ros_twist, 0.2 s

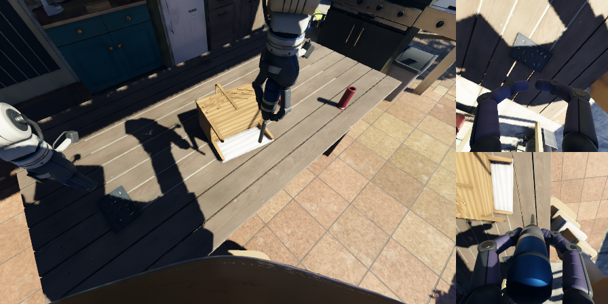R 434 -94 347, 0 1 -100, -85 -53 0, 24, tips 0 -21 145, 0 20 145. L 301 384 199, 1 0 -100, -24 -97 0, 8, tips 0 13 130, 0 -12 130. Base. Head 0 55. Camera 90 2 666, 57 0 -82, 0 -100 0

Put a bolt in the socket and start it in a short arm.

right_twist: {linear: {x: 0.000, y: 0.000, z: 0.000}, angular: {x: 0.00, y: 0.00, z: 0.00}}
right_gripper: {position: 0.009}
right_thumb: {thumb_x: 0.000, thumb_y: 0.000, thumb_z: 0.000}
right_index: {index_x: 0.000, index_y: 0.000, index_z: 0.000}
left_twist: {linear: {x: 0.001, y: 0.000, z: -0.102}, angular: {x: 0.00, y: 0.00, z: 0.00}}
left_gripper: {position: 0.008}
left_thumb: {thumb_x: 0.000, thumb_y: 0.000, thumb_z: 0.000}
left_index: {index_x: 0.000, index_y: 0.000, index_z: 0.000}
cmd_vel: {linear: {x: 0.000, y: 0.000}, angular: {z: 0.00}}
head: {pan: 0.00, tilt: 0.00}
